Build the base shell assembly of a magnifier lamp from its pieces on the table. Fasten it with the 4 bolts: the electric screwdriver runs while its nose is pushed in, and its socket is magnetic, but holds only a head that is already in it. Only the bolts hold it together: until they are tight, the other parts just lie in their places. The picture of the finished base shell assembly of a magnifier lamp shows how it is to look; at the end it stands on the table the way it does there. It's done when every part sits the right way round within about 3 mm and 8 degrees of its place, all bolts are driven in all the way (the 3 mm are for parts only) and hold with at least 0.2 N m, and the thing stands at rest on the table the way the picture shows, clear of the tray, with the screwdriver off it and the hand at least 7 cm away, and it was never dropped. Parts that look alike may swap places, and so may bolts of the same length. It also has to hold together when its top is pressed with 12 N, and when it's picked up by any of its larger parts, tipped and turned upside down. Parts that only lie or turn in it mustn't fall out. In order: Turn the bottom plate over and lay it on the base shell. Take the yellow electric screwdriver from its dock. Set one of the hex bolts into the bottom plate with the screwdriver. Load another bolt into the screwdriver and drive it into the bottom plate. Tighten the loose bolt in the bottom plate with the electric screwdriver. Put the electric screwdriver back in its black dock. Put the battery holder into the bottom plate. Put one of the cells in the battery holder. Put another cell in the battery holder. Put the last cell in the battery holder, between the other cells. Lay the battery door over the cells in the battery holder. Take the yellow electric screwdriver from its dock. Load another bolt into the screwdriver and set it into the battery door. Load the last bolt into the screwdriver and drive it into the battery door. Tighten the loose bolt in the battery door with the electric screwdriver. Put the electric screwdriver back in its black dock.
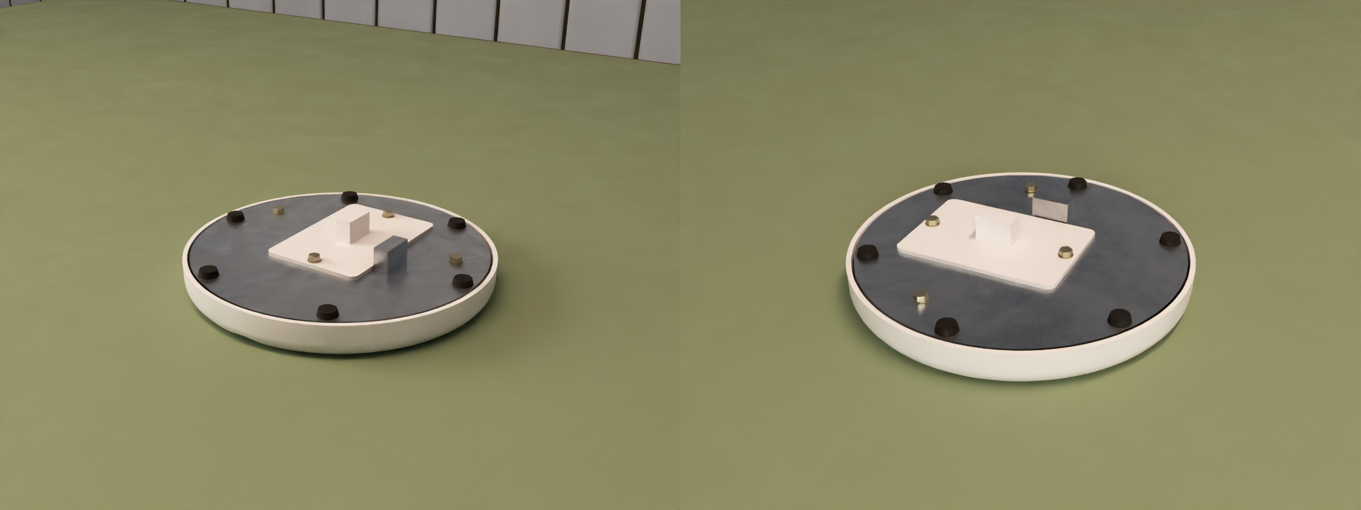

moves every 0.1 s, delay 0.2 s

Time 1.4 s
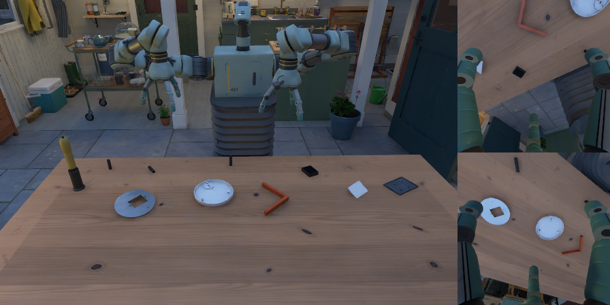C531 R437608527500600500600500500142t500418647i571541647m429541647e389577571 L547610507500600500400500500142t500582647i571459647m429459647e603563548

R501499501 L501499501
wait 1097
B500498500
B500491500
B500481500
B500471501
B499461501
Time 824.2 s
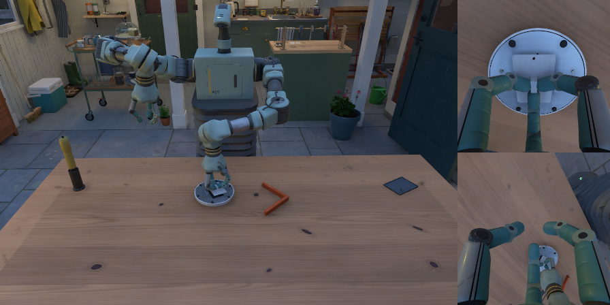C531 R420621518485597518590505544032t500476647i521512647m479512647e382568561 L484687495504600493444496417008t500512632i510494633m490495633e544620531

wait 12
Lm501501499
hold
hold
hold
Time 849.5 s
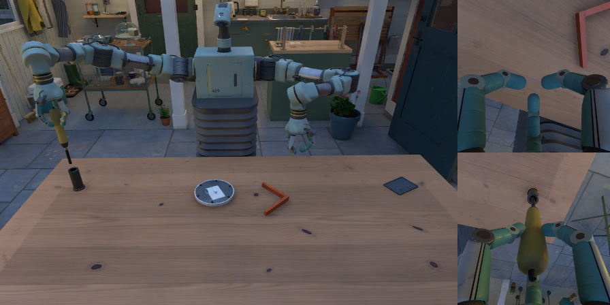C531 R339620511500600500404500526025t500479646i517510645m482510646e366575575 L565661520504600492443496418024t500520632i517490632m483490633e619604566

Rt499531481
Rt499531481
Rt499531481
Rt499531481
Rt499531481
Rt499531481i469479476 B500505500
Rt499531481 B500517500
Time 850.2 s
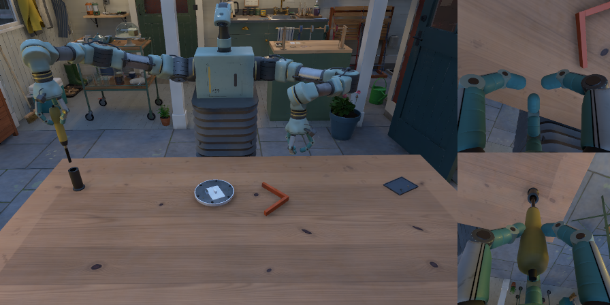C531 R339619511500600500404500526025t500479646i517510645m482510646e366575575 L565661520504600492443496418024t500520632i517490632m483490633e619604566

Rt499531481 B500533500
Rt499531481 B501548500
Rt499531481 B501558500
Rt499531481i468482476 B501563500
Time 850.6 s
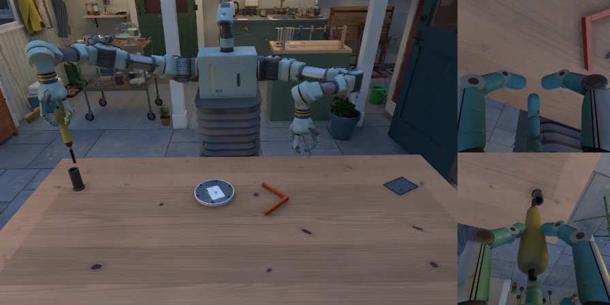C531 R345620511500600500404500527025t500479646i518509645m483511646e372575575 L572661519504600492443496418024t500520632i517490632m483490633e626604567

Rt499531481 B500561500
Rt499531481m535474469 B501555500
Rt499531481 B501544500
R496501502t499531481 B501530500
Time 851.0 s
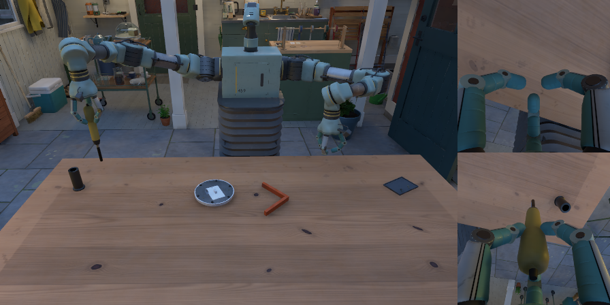C531 R373618510499600500404499526025t500479646i518508645m483512646e396575575 L599662519503600492443495418024t500520632i517490632m483490633e650604566

Rt499531481 B500514500
Rt499531481i467483476
Rt499531481m534473469
Rt499531481
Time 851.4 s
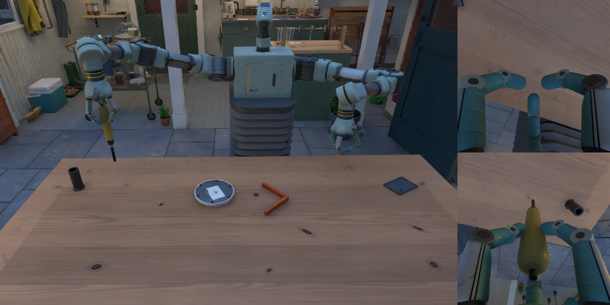C531 R383618510499600500404499526025t500479646i518508645m483511646e409576574 L609662519503600492443495418024t500520632i517490632m483490633e662604565

Rt499531481
Rt499531481i468483477m534474470
Rt499532481i468482477
Rt499531481
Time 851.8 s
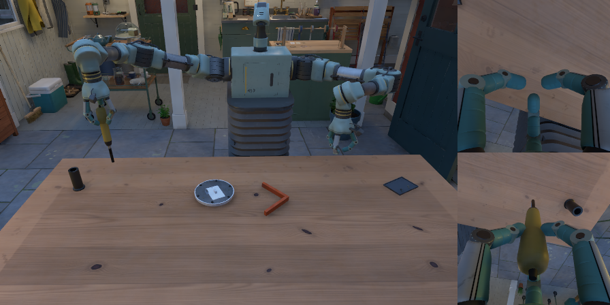C531 R381619510500600500404500527025t500479646i517510645m482510646e409575574 L607661519504600492443496418024t500520632i517490632m483490633e662604566

Rt499531481m536476470
Rt499531481i469480476
Rt499531481
Rt499531481
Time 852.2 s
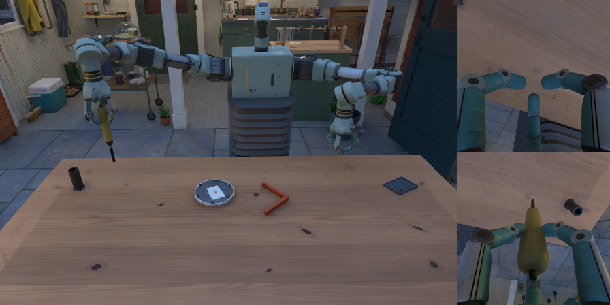C531 R382619510500600500404500526025t500479646i517511645m481509646e409575574 L608661519504600492443496418024t500520632i517490632m483490633e663604566

Rt499532481
Rt499532481
Rt499532481i470480477
Rt499532481m536477471
Rt499532481 Lt500503503i503499503m497498503
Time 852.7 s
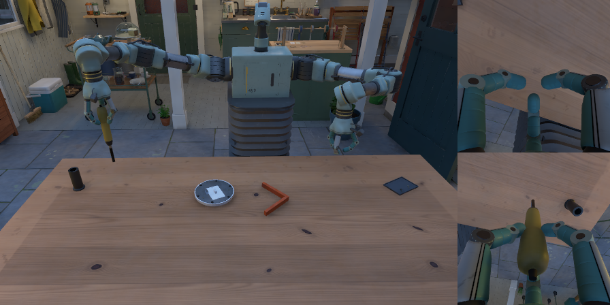C531 R382619510500600500404500526025t500479646i517510645m482509646e409575574 L608661519504600492443496418024t500520632i517490632m483490633e662604566

Rt499532481m536476470 Lt500517512i515491512m485491512
Rt499532481 Lt500537516i535480517m465480516
Rt499532481 Lt500550511i542475511m457476511
Rt499532481 Lt500543503i536479503m464479503
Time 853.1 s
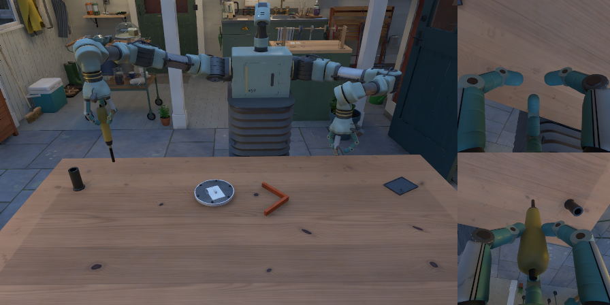C531 R382619510500600500404500526025t500479646i517510645m482510646e409575574 L608661519504600492443496418044t500530641i526485641m475485641e662604566

Rt499532481 Lt500527497i523487497m476486497
Rt499532481
Rt499532481
Rt499532481i470480477 Lt500501500
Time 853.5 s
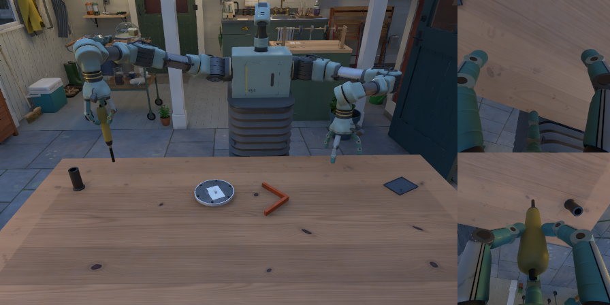C531 R382619510500600500404500526025t500479646i517510645m482510646e409575574 L608661519504600492443496418142t500580647i568461648m432461648e662604566

Rt499532481 Li501499500
Rt499532481
Rt499532481m536476470 Lt500498500i498501500m501501500
Rt499532481 L504500501500497500500t500495501i494504502m506504502
Rt499532481 L508501500500493501500t500486503i483510505m517510505
Rt499532481 L516503498500484502500t500477504i470517505m530517505
Rt499532481 L525504496500474503500t500468503i459524501m541524501
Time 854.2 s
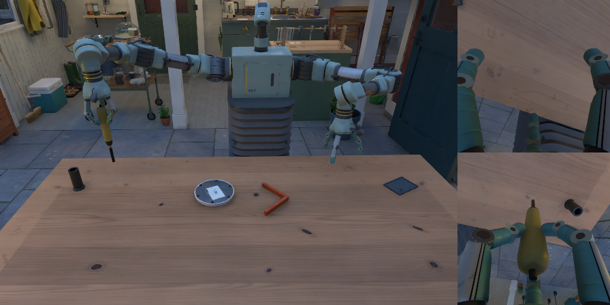C531 R382619510500600500404500526025t500479646i518510645m482510646e409575574 L608661519504600492443496418142t500580647i568460647m431460647e662604566

Rt499532481 L535507493500463503500t500476501i469518498m531518498
Rt499532481 L543510491500454503500t500479497i474515492m526515493
Rt499532481 L548512490500449503500t500506496i514492496m487492496
Rt499532481 L551513490500446504500t500513497i512493498m489493498
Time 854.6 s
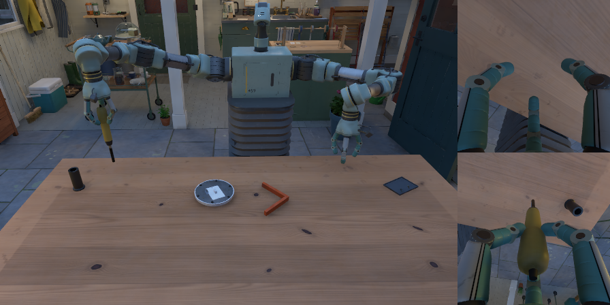C531 R382619510500600500404500526025t500479646i518510645m482510646e409575574 L613662518503600493460495408073t500552651i535480652m464480652e665606569

Rt499532481 L552513489500445503500t500515498i511493500m489494500
Rt499532481 L552513488500445503500t500499499i500500499m500500499
Rt499532481 L552513487500445502500t500489499i491505499m509505499
Rt499532481i470479477 L553513487500444503500i489506500m511506500
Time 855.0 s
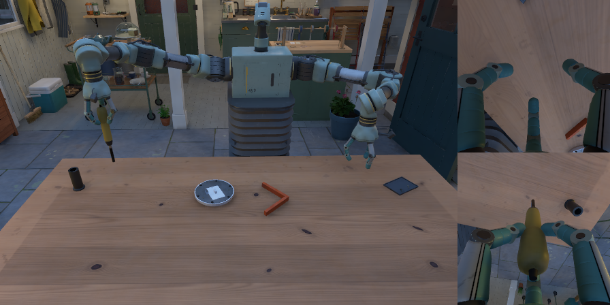C531 R382619510500600500404500526025t500479646i518510645m482510646e409575574 L631667514502600495526495403075t500555647i536480647m465479647e669610575

Rt499532481 L553513488500444502500t500488500i490506500m511506500
Rt499532481 L552512489500444502500t500488500i490506500m511506500
Rt499532480i470480477 L551512490500445501500t500488500i489506500m511506500
Rt499532481i469482478 L550512490501445501500t500488500i494503500m506504500
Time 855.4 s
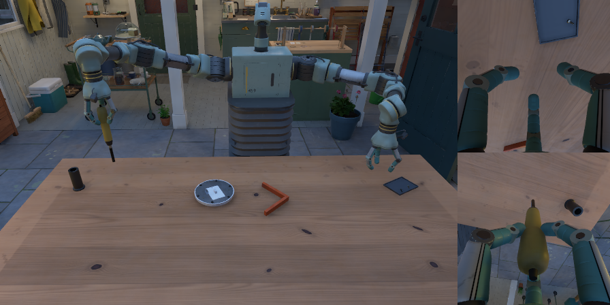C531 R382619510500600500404500526025t500479646i518509645m482510646e409575574 L646671510501600497573497432056t500545647i527484647m473484647e670613578

Rt499532481m534474470 L549513490501449501500t500488500i495503500m505503500
Rt499532480i468483477 L547515490501454501500t500488500i495503500m504503500
Rt499532480 L541517491500464500500t500487500
Rt499532480m533473470 L534518494500473500500t500495498i492505496m509505496
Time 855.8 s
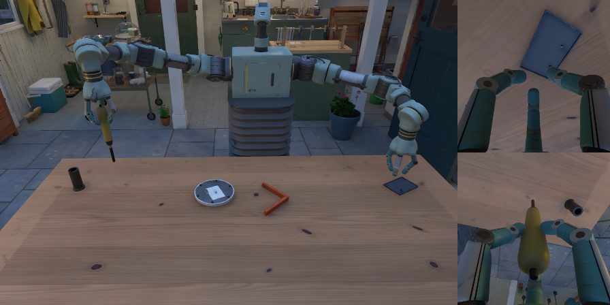C531 R382619510500600500404500526025t500479646i519508645m484512646e409575574 L665676506501600499600499497029t500528647i517490647m483490647e669615577

Rt499532481i467484478 L524515496500484500500t500486493i480512488m520512488
Rt499532481 L516512498t500480487i473516479m527516479
Rt499532481 L508507499t500483491i480512485m520511485
Rt499532480m533473471 Lt500489494i483507488m517507488
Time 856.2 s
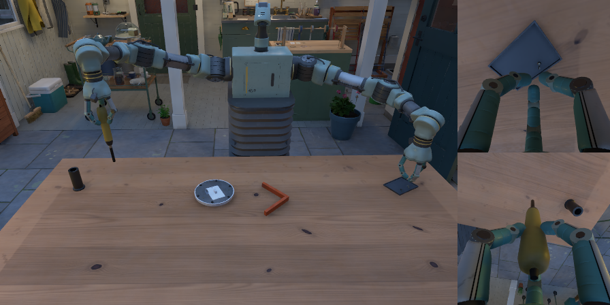C531 R382619510500600500404500526025t500479646i519508645m484511646e409575574 L677682503500600500594500533005t500515644i507496643m493496643e666618573

Rt499532480 Lt500491496i485506490m515506490
Rt499532480 Lt500492496i486506491m514505491
Rt499532481m533473471 Lt500493496i487505492m513505492
Rt499532481 Lt500495497i489504493m511504493
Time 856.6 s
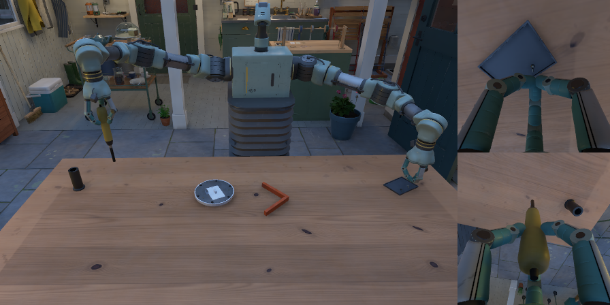C531 R382619510500600500404500526025t500479646i518509646m483511646e409575574 L679685503500600500594500535000t500510642i505499642m495500642e665619571

Rt499532481 Lt500496498i491503495m509503495
Rt499532481m535476471 Lt500497499i492503496m508502496
Rt499532481i470480478 Li492502496
Rt499532480 Lt500504504i507494504m493493504
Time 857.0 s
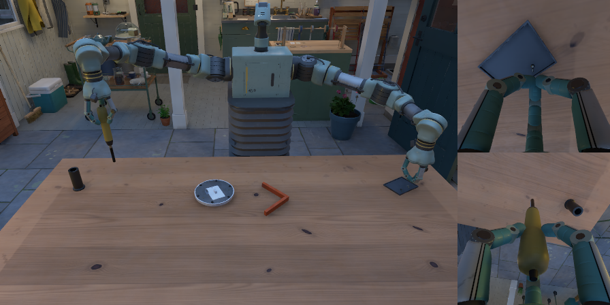C531 R382619510500600500404500526025t500479646i517511645m481509647e409575574 L679684503500600500594500534000t500510643i506499642m494499642e665619571

Rt499532480
Rt499532481m536476470
Rt499532481
Rt499532480
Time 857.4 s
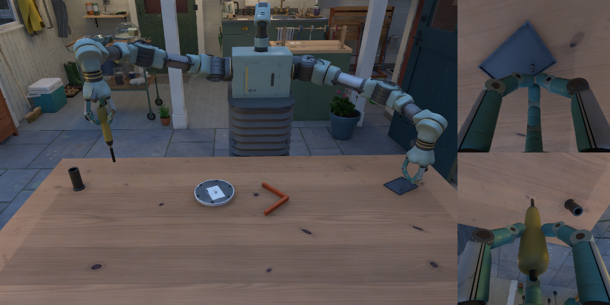C531 R382619510500600500404500526025t500479646i517510645m481509647e409575574 L679684503500600500594500534007t500513646i510495645m491495645e665619571

Rt499532480i470480477
Rt499532481
Rt499532481
Rt499532480
